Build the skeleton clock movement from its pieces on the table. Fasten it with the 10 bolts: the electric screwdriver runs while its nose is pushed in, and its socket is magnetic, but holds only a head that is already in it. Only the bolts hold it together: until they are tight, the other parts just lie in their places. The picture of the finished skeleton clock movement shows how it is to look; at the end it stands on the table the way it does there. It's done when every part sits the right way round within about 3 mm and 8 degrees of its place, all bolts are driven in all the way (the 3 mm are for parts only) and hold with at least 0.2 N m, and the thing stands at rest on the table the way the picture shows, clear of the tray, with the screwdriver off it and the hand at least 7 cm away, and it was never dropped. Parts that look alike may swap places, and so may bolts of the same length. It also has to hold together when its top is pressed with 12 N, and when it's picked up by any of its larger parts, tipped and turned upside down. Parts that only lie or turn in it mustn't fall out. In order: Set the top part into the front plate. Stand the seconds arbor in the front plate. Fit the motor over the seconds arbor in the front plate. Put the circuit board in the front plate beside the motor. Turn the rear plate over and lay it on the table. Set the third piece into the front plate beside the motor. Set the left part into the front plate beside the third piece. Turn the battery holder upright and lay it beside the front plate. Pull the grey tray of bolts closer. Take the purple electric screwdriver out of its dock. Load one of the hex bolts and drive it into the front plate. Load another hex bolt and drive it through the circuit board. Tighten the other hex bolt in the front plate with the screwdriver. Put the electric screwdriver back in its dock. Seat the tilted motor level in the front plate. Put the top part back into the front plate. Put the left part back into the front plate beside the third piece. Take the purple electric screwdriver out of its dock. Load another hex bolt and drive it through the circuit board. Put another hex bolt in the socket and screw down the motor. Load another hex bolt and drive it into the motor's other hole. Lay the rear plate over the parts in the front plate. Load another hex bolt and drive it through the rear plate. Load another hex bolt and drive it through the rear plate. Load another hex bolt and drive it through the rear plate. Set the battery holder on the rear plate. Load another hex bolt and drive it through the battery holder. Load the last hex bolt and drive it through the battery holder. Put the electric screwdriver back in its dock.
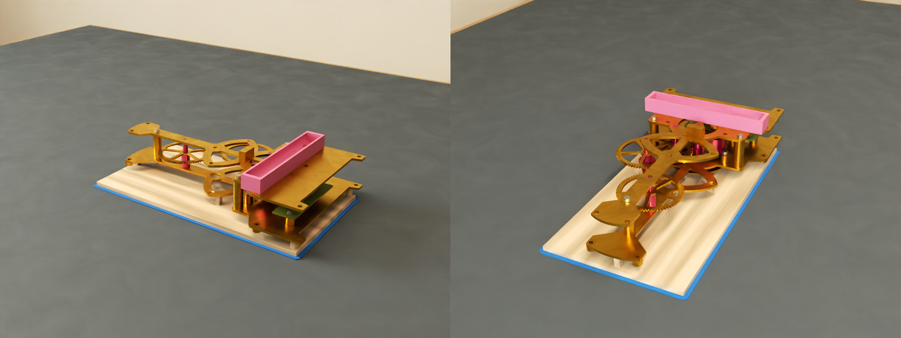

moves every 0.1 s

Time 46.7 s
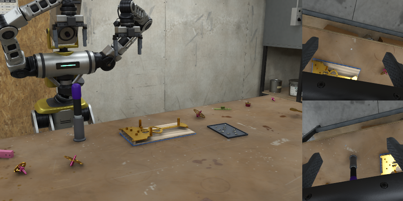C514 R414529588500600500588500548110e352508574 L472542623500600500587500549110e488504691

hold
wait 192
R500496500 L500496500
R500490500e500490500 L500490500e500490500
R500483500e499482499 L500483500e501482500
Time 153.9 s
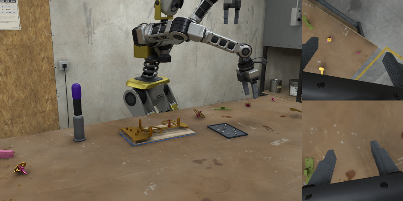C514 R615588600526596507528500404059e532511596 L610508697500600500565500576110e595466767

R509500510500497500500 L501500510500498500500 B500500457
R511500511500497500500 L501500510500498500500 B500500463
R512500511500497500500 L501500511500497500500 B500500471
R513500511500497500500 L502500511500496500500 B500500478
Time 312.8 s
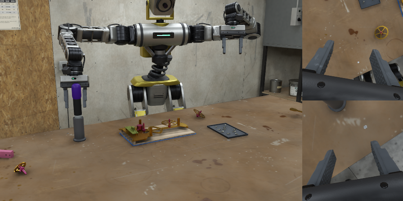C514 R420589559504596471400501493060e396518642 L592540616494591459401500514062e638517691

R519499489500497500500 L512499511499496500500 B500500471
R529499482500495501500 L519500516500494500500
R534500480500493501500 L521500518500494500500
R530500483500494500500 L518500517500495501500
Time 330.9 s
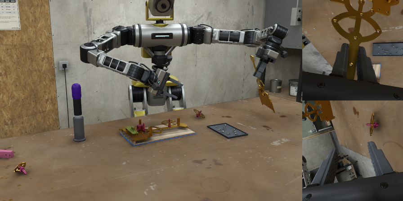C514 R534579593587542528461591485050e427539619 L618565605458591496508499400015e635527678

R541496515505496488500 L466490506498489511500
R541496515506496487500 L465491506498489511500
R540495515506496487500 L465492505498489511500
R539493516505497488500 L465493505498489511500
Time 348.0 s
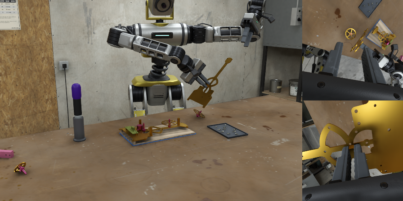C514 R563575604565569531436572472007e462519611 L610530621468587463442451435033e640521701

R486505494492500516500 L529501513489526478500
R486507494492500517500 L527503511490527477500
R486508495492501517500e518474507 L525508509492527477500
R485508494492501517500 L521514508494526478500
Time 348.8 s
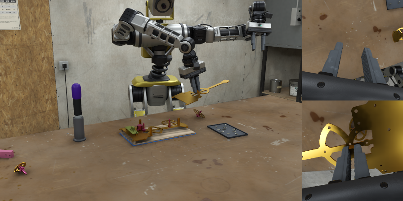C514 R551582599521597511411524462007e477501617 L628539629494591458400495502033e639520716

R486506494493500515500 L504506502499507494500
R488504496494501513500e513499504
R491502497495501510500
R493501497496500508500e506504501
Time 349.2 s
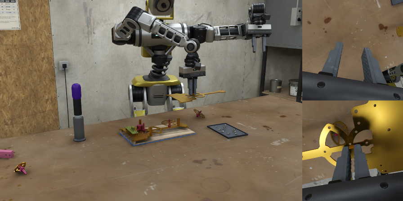C514 R546585597502600501408502461007e483500619 L629540629497591458400500509033e639519718

R495501498
hold
R500499500500500501500
hold
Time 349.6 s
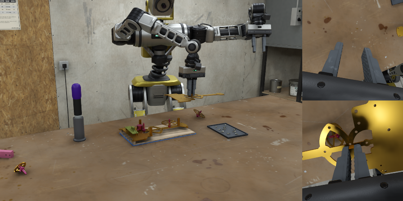C514 R545585596498600500408498461007e484501619 L629540629497591458400500508033e639520718

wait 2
L500500500
hold
B500500502
R503498501 L502500503500499500500 B500500510
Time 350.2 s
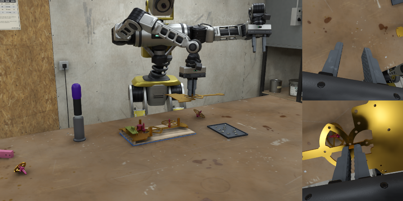C514 R545585597497600500408497461007e484501619 L629540630497591458400500508033e639520718

R508498503499498500500 L506500510500498500500 B500500522
R516499506499496500500 L511500518500496500500 B500500536
R520499508500494500500 L513500523500495500500 B500500548
R520499510500494500500 L512500524500495500500 B500500557
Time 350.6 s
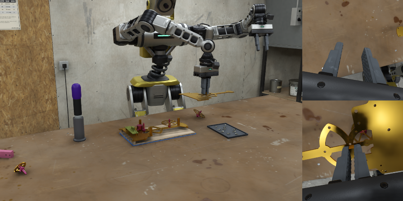C514 R562585603498600499415498447007e498503619 L640540648503591458400500493033e635518738

R517499510500495500500 L509500523500495500500 B500500565
R514498509499496500500 L507500520500496500500e490500518 B500500571
R511498508499497500500 L505499516500497500500 B500500574
R508499506500498500500 L502499512500498500500 B500500575
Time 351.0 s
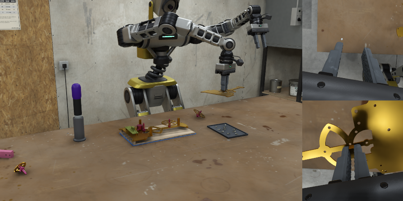C514 R591585624498600498435497424007e521506623 L652540691516591461407500463033e620517771

L500499506 B500500574
L500500501 B500500570
R497499497500501500500 L500500495 B500500563
R494499493500502500500 L500500489500502500500 B500500554
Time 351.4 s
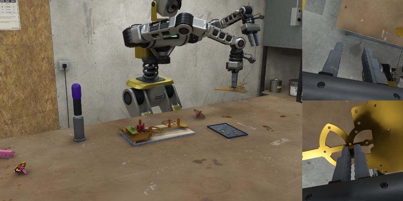C514 R606585642498600498451498413007e539507628 L652540720524590465416500445033e603517794

R492499488500503500500 L500500483500503500500 B500500543
R490499485500504500500e493490489 L501500479500504500500 B500500532
R489498483500505500500 L502500476500505500500e520503486 B500500519
R488498482499506500500 L503500474500505500500
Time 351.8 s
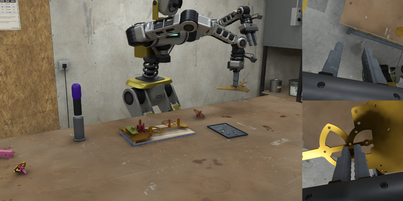C514 R607585644498600498453498412007e544503626 L651540722524590465417500444033e601518798

R488500482499505500500 L502500474500505500500
R491499486500504500500 L501500479500504500500
R495498493 L500500489500502500500
R498498498 L501500497
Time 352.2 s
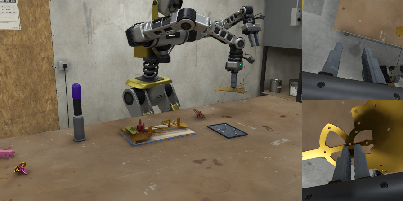C514 R603585639498600498448498414007e540501622 L652540715522591464415500448033e608519793

R499499500
hold
hold
L499500500
L499500499
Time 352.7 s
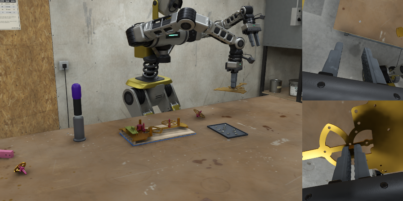C514 R603585639498600498449497414007e540501621 L652540715522591464415500448033e608519793

L500500500
hold
hold
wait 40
R500504498
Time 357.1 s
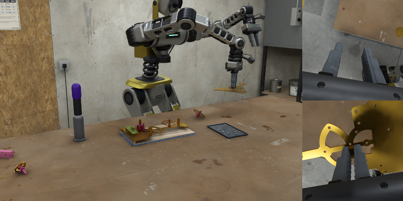C514 R603585639498600498449497414007e540501622 L652540715522591464415500448033e608519792

R502515492e501517493
R503525489
R502533489499500500500e503530494
R501534491
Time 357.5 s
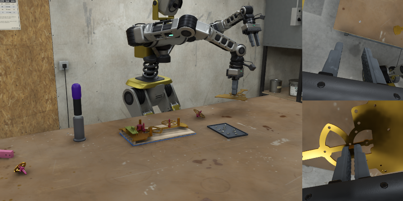C514 R604595635498600498449497414007e541511619 L652540715522591464415500448033e608520792

R501531494
R501524496
R499517499e501516499
R499510500 Le499498501
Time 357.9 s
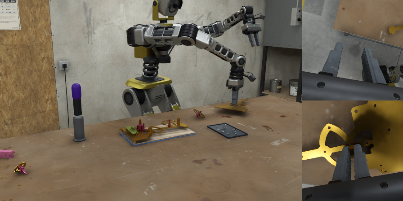C514 R604606633498600497449497414007e542520619 L652540715522591464415500448033e608521792

R499504501
R500499500
hold
hold
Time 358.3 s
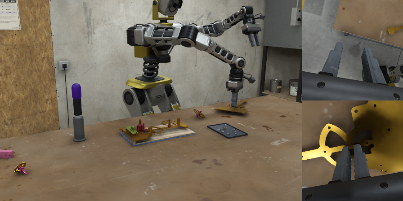C514 R604608633498600497449497414007e542520619 L652540715522591464415500448033e608519793

hold
R500499500
R501502500
R501504500
R500504500
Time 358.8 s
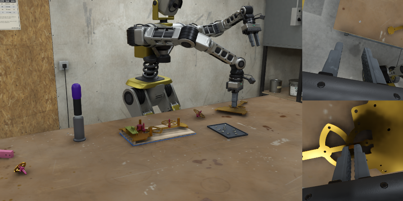C514 R604609633498600497449497414007e543521619 L652540715522591464415500448033e608519793

R500502500
hold
hold
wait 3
R500500500500500500515
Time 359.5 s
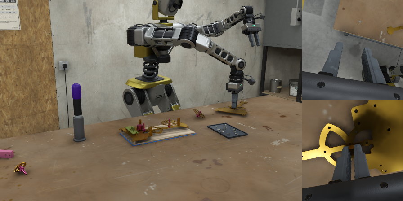C514 R604610633498600497449497414007e543522619 L652540715522591464415500448033e608519793

R500500500500500500512
R500500500
hold
R500494500
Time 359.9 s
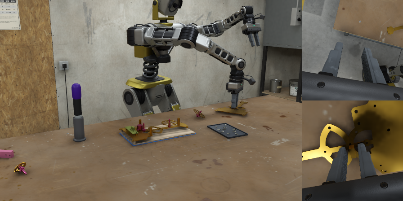C514 R605610633498600497449497414019e543522619 L652540715522591464415500448033e608519793

R500481501
R500471500
R500468500
R500472499
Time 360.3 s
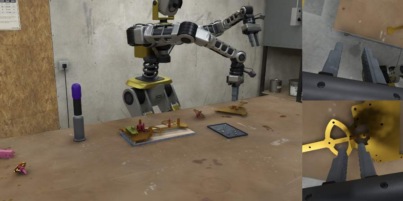C514 R605599633498600497449497414019e541515618 L652540715522591464415500448033e608519793

R500478500
R499486500
hold
hold
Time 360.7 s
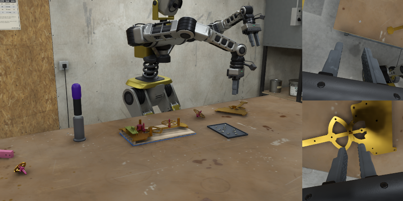C514 R604593633498600497449497414019e540511617 L652540715522591464415500448033e608519793

hold
R500500500
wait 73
R501500501 L500500502 B500500504
R503500504500499500500 L500500505500499500500 B500500511
R505500508500498500500 L499500511500498500500 B500500519
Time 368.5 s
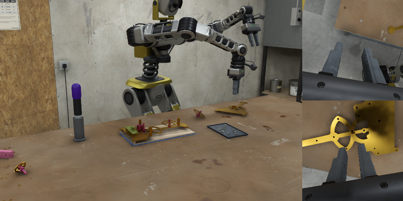C514 R606593635498600497450497413019e542511618 L652540718523591464416500446033e606519795

R507500510500497500500 L499500515500497500500 B500500527
R508500512500497500500 L498500517500496500500 B500500535
R508500512500497500500 L497500517500496500500 B500500542
R507500513500496500500 L497500517500497500500 B500500548
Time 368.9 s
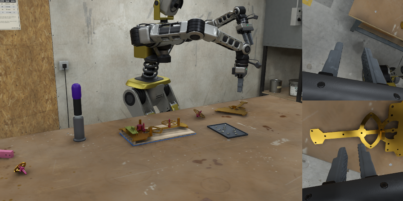C514 R614593648498600497461497408019e553513626 L649540735527591468424500436033e591518808

R506500512500496500500 L497500516500497500500 B500500554
R505500512500497500500 L496500514500497500500 B500500561
R504500511500497500500 L495500513500497500500 B500500566
R504500511 L494500513 B500500570
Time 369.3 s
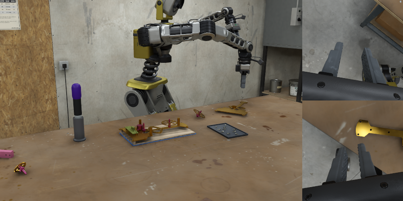C514 R626593676499600497486497401019e568515641 L638540770535590475442500419033e565517823

R503500510500498499500 L495500510500498500500 B500500574
R501500508500498499500 L495500508500498500500e493502502 B500500578
R501500507500498500500 L495500507500498500500 B500500580
R501500506 L496500506 B500500582
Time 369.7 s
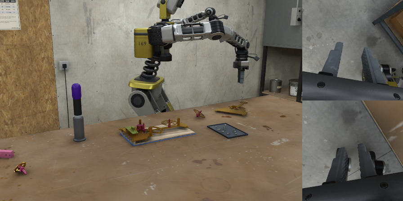C514 R630593707500600497512497401019e582515660 L617540801540590485465500406033e532517833

R500500504500499500500 L496501504500499501500 B500500583
R500499503 L497499502 B500500583
L499499501 B500500582
R500500500 B500500581
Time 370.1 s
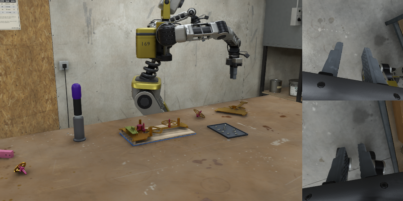C514 R626593739501600497537497407019e591516681 L589540826542591496490500400033e499517834

R500500498 L502500499 B500500579
R501500496 L503500498 B500500576
R502500495500501500500 L505500498500501500500 B500500572
R503500495500502500500 L506500497500502500500 B500500568
